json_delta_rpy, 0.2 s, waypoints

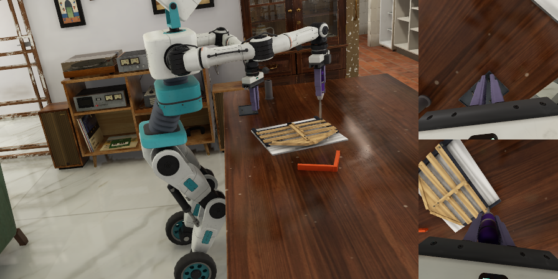R 625 -233 147, 0 -1 -100, 70 71 -1, 35. L 418 60 32, 0 0 -100, -76 -65 0, 12. Base. Camera -128 -1794 663, 14 92 -37, 97 -20 -13

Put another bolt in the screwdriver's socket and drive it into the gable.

{"right": {"position": {"x": -0.9, "y": -0.5, "z": 0.0}, "rotation": {"roll": 0.1, "pitch": 0.1, "yaw": 0.0}, "grip": 0.00}}
